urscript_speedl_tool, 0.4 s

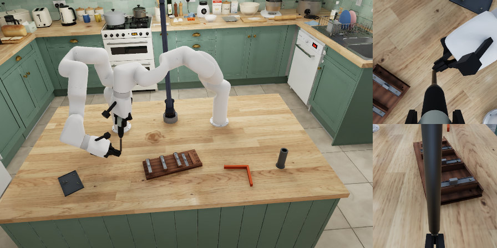R -403 920 997, 84 53 6, 6 2 -100, 2. L -340 717 1001, -20 98 -2, -82 -15 56, 34. Camera 1028, -2 60 80, 100 3 0

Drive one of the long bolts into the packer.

speedl(in_tool([0.006, -0.001, -0.003, 0.00, 0.00, 0.00]), a=5) # right
rq_move(255) # right
speedl(in_tool([0.000, 0.000, 0.000, 0.00, 0.00, 0.00]), a=5) # left
rq_move(255) # left
